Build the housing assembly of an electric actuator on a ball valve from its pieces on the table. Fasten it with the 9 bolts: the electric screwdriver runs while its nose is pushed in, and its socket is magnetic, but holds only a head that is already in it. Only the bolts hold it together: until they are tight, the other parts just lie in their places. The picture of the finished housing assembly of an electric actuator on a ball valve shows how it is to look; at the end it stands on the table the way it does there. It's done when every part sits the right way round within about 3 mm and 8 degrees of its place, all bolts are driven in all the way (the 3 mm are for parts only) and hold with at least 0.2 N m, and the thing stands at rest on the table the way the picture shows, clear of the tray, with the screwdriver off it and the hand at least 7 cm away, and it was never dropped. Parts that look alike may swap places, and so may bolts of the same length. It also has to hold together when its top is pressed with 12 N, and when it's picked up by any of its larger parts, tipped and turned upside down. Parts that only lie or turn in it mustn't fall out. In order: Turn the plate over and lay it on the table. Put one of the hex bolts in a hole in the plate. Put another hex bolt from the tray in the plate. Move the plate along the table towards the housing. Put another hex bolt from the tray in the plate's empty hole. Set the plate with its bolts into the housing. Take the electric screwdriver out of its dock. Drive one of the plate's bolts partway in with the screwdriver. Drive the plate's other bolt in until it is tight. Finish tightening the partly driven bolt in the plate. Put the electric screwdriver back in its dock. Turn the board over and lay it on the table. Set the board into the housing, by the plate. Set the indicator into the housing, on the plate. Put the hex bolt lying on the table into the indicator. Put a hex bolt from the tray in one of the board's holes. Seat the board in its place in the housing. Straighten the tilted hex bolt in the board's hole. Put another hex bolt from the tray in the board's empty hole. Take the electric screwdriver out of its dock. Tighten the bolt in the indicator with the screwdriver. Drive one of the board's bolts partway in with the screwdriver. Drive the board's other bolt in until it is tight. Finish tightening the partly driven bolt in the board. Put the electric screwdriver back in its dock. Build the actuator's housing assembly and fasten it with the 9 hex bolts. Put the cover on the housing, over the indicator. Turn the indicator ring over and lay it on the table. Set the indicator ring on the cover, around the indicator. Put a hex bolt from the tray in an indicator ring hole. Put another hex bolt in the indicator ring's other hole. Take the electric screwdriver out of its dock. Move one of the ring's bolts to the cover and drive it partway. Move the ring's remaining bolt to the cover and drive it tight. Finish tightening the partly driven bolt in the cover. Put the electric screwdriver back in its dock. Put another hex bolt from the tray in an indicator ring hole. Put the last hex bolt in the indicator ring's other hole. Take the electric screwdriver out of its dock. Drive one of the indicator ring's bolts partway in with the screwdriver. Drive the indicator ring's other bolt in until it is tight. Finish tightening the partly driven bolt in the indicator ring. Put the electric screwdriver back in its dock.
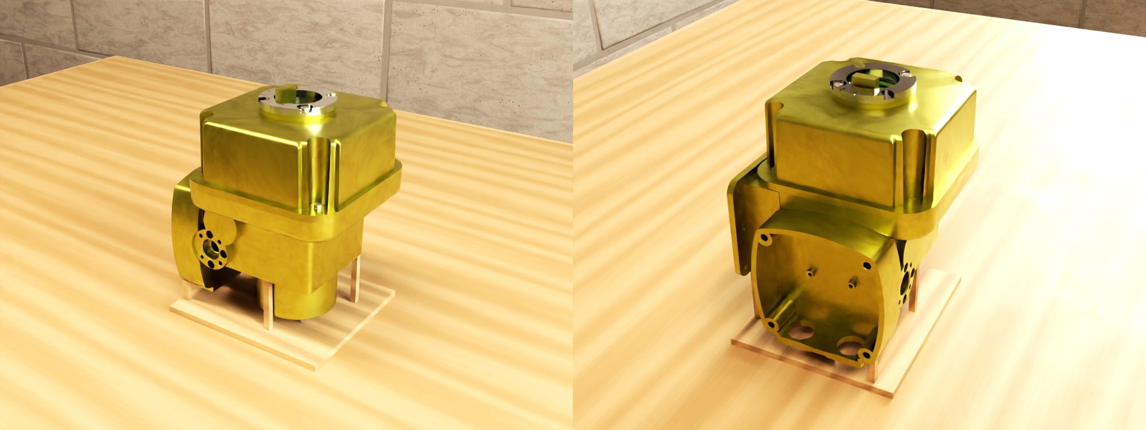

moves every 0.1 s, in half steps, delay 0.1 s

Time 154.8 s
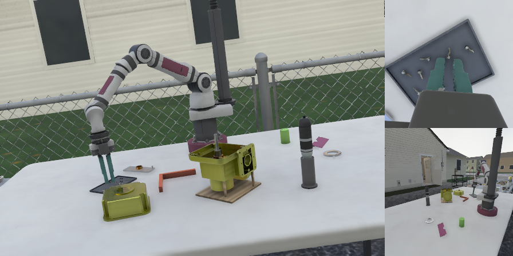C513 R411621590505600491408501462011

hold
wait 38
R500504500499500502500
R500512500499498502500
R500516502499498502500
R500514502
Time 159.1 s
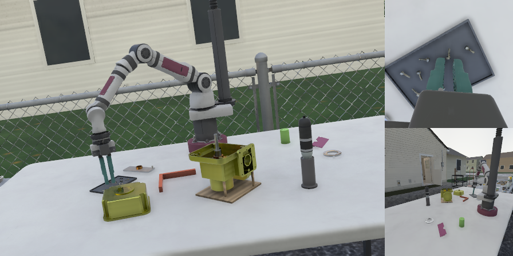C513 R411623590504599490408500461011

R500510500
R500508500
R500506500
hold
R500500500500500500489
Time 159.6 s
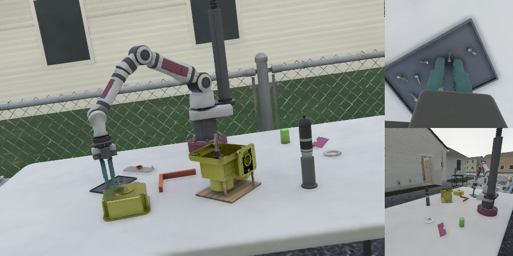C513 R411626590503599490408499461011

hold
hold
hold
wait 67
R500498500
R500494500500502498500
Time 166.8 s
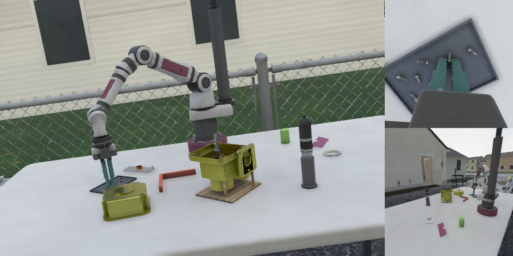C513 R411625590503599490408499461006

R501486506499510494500
R503480512498518490500
R504478516497528486500
R505476519495540481500
R506480523494548475500
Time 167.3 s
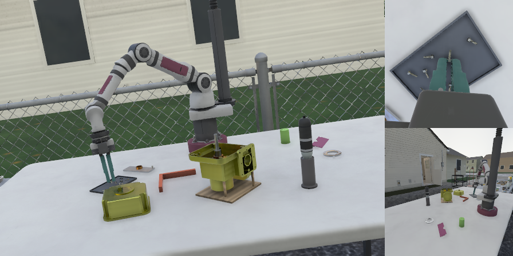C513 R411620594511598485402508483006

R507486527495552470500
R509492529497552470500
R509496529499552469500
R507496529498550467500
R505496528500550467500
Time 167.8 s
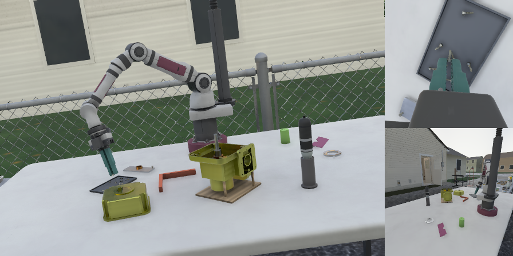C513 R413617601528592473412536530006

R505496528502550465500
R505498528502548465500
R505498530503546462500
R503498530505546462500
R503498528505546462500
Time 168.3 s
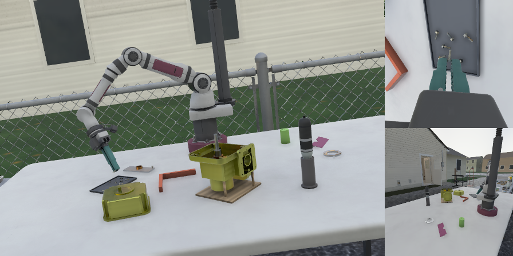C513 R414616609542581459452558565006

R505498528507544459500
R507500529506542457500
R505500530506542457500
R505500528508540455500
R505502528510538454500
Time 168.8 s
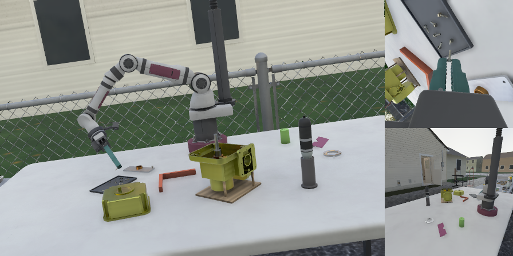C513 R415616617552565444508561579006

R505502530510536454500
R503500530509534453500
R503500530511534450500
R503502530511532450500
R503504530510530448500
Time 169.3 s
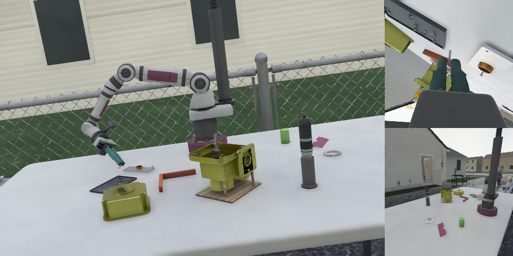C513 R416616625557546432558537573006

R503506528510526448500
R502506526509522453500
R501508522507520461500
R500508516505514470500
R501506512504508481500
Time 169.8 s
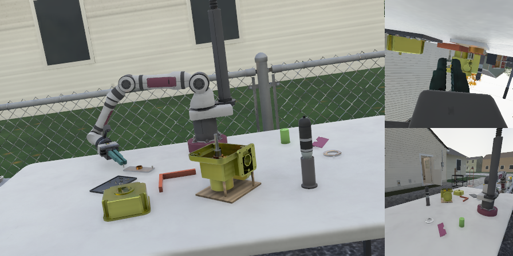C513 R416618632557529423579505561006

R501504506502504491500
hold
R500500500500500500500
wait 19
R500506502496500499500
R500508502493500498500
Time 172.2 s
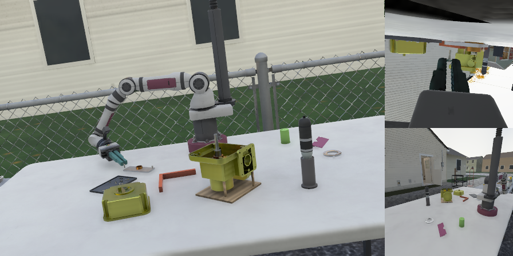C513 R417619633557525422581500559006

R500506502
hold
R500500500
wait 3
R500500498
R500500498502500500500
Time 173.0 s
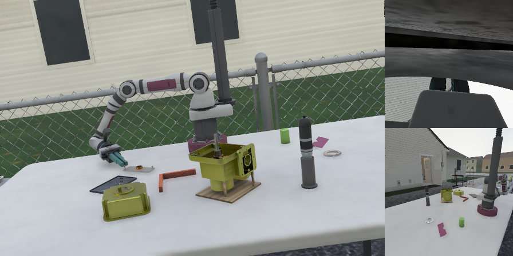C513 R416619633557523421581500559006

hold
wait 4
R500502500
R500506500
R500506500
R500506500
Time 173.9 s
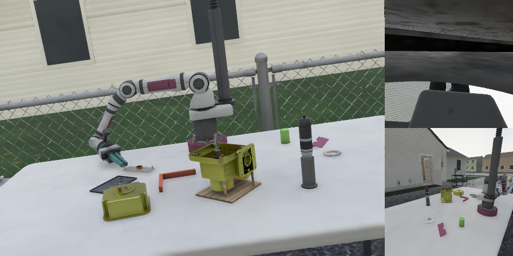C513 R417620633557524422581499559006

hold
R500504500
hold
hold
hold
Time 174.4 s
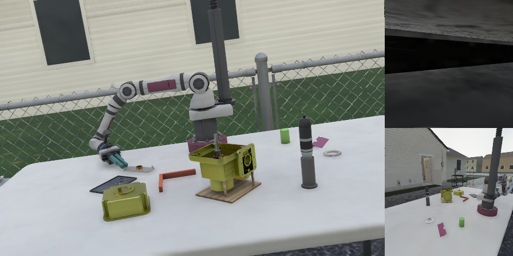C513 R417621633557524422581499559006

hold
hold
R500500500500500500514
R500500500500500500504
hold
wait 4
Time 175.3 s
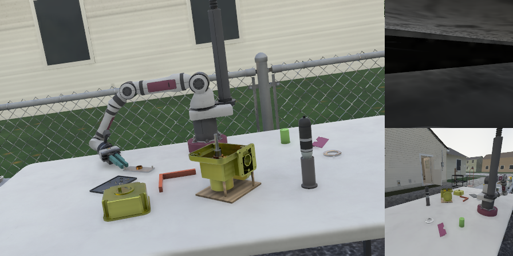C513 R417621633557524422581499559010

hold
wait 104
R500498500
R498494500
R500490500502500501500
R504488499506498507500
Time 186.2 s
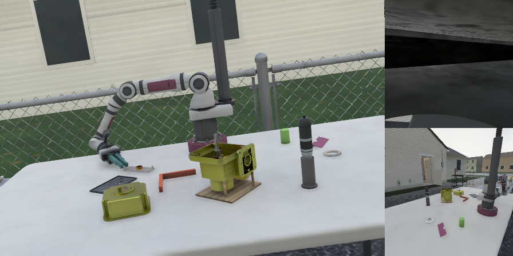C513 R416621633557524422581499559010

R509486496513496513500
R513486495522494524500
R518490496530490530540
R521496495536486537540
R523500494539484542540
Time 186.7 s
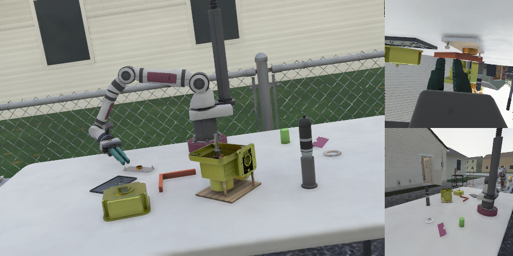C513 R420618632554550432577504564010

R524502496541484544540
R522502497541484544530
R520502497541482544500
R518504498541482542500
R516506498541482542500
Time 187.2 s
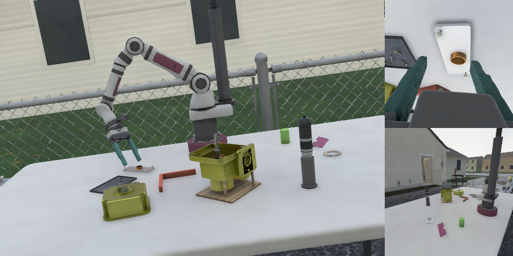C513 R426619631535586462565507576060

R516506498538482540500
R514506499533484533500
R510506498525488527500
R506506499516492517500
R503504497509496510500
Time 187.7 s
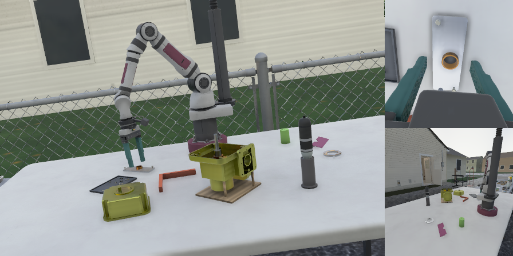C513 R430621631503600498550500586060

hold
hold
hold
hold
hold
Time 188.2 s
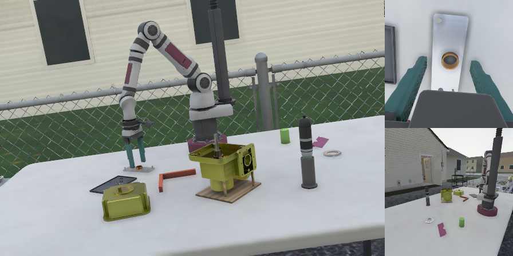C513 R430621631500600500550500587060

hold
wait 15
R500506500
R498516499502498500500
R497518497
R500518498
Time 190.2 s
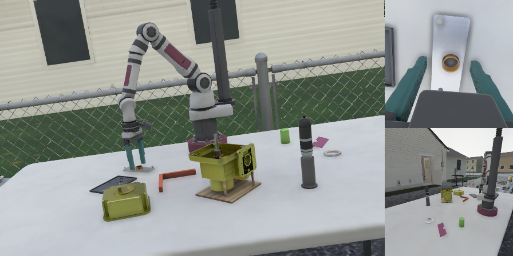C513 R430623630501600501549499587060

R500514500
R500510500
R500506500
R500502500498500500460
R500500500498500500460
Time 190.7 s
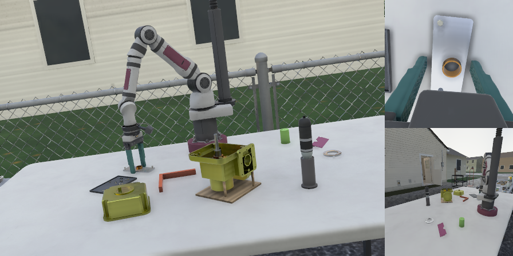C513 R430626630501600501549499587060

R500500500500500500460
R500500500500500500460
R500500500500500500490
R500500500500500500490
R500500500500500500490
hold
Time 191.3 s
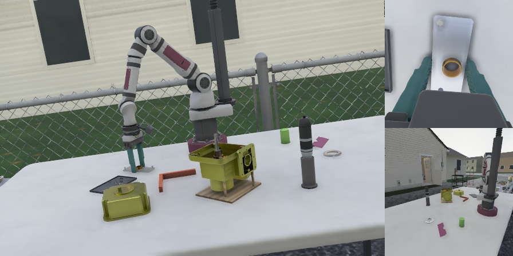C513 R430626630501600500549499587046

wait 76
R500498500
R500494500
R503486497500496500500
R507476494500492500500
R513464485502484500500
R520454473501474498500
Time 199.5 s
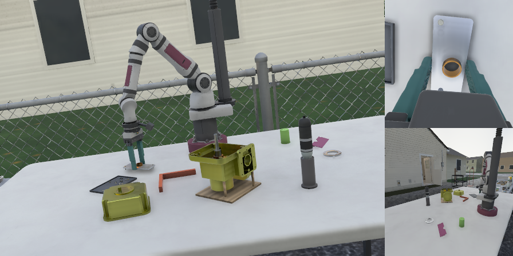C513 R431621628500600501543499590046

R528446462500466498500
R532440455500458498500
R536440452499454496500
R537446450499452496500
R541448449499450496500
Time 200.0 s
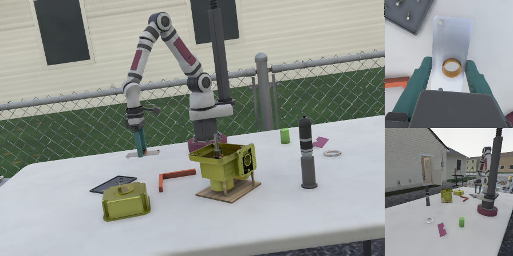C513 R440605617501600501504499600046

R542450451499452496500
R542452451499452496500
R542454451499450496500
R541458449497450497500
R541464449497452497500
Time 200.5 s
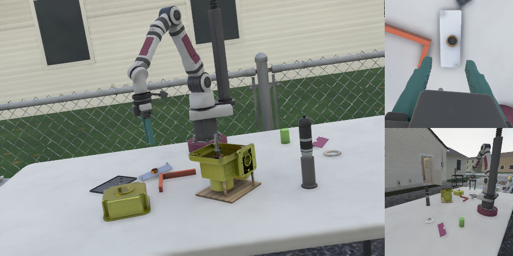C513 R452592603502600502459499591042

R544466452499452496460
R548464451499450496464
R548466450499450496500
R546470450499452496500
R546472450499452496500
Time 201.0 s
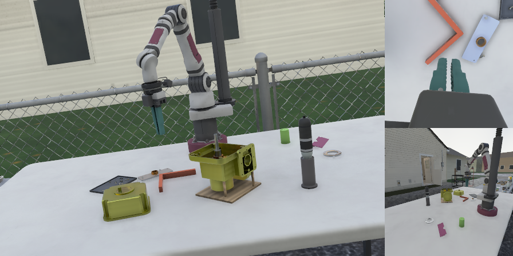C513 R463583591503600503425500567000

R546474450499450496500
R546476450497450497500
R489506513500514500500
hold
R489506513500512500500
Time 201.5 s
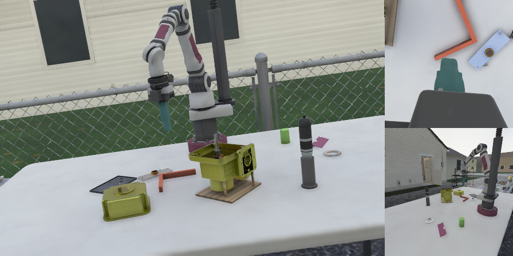C513 R468580586503600504414501552000

hold
hold
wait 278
R496502501500498500500
R490504502500492500500
R481510509498480499500
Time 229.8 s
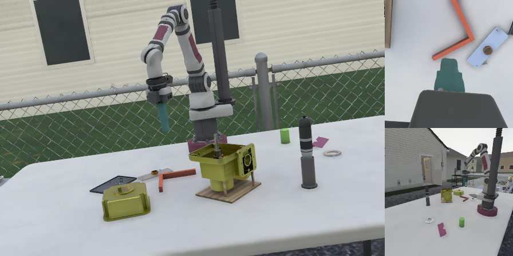C513 R467581586503600504414501551000

R468518514498468499500
R453526519498456499514
R442534526497446497511
R437540527497440497500
R432544526496438499500
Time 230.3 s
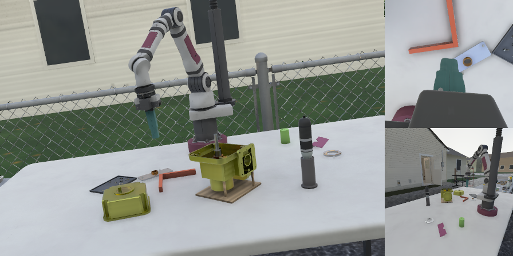C513 R454589592506600502401506508011

R432546526494438499500
R433548528494438499500
R433548530494438501500
R434550532494438501500
R433552530492436502500
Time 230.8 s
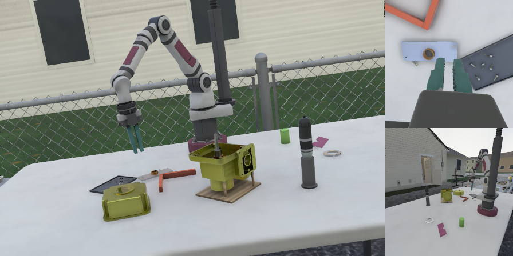C513 R437601599508600500411508456011

R432552526492438502500
R432552525492440502500
R436552526493442504500
R444548526493448504500
R455540519495458503500
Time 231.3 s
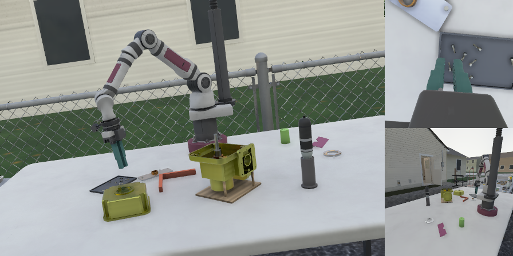C513 R419616607510599497453502412011

R466530514497470503500
R480520509497484503500
R490510502499492502500
R496504501
hold
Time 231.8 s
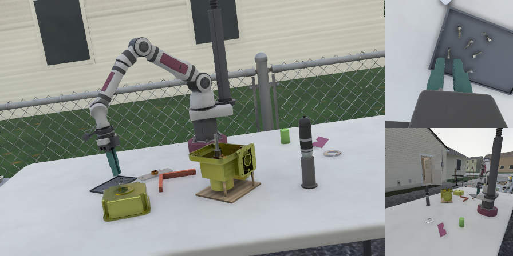C513 R414621610510599497467500405011

hold
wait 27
R500506500500498500500
R500514500500494500500
R500516500
R500514500
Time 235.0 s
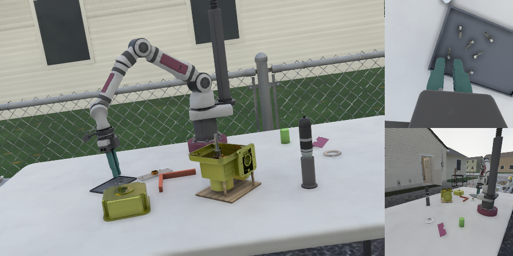C513 R414623610509600497470500405011

R500512500
R500508500
R500504500
R500502500500500500489
hold
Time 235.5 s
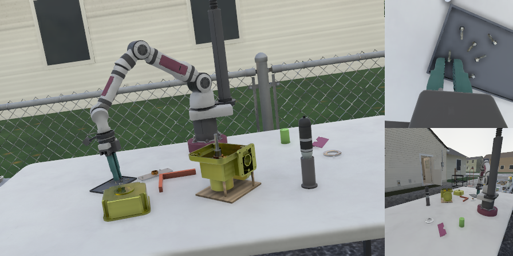C513 R414626610509600497470500405011

hold
hold
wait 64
R500500500
R502496500500502498500
R504490499500506498500
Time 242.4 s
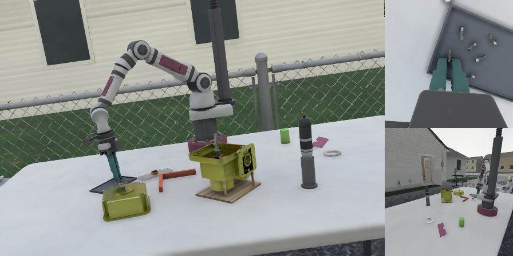C513 R414626610510599497470500405006

R507482502502514493500
R514478505503524487500
R520476506504538481500
R526478506507548476500
R528484506508552473500
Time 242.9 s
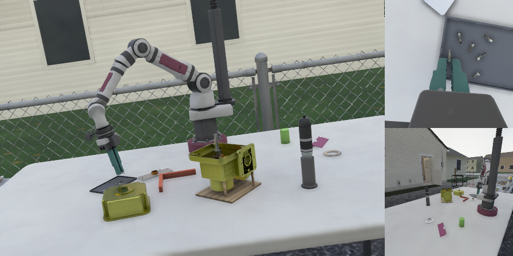C513 R418619611522597496444509418006

R528488506510554473500
R530492507511554471500
R532494507511554471500
R532494507511554471500
R530494505511554471500
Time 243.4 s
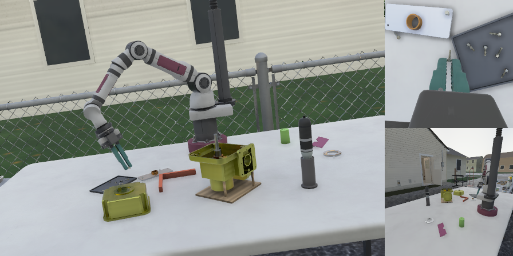C513 R427617612543590488416535458006

R530496505513554470500
R532496505515554468500
R530496503515552468500
R528496504515550468500
R528498504517550467500
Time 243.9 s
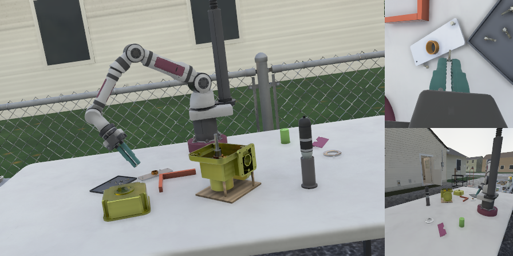C513 R434616613557579476420559504006

R529500501517550467500
R528500504517550467500
R526498504516550465500
R523496503516548463500
R523496503518546463500
